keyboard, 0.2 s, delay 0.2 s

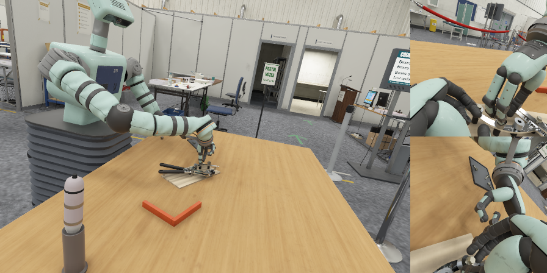R 39 400 923, 0 100 0, 25 0 97, 13, tips 13 27 104, 20 52 105, 6 52 105. L 43 395 974, -39 50 -77, -89 0 45, 5, tips 15 -27 90, 15 -52 92, 5 -36 62. Base. Camera 449, 4 30 95, 99 -14 0

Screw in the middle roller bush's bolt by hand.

R> w1 q5 x1 L> x1
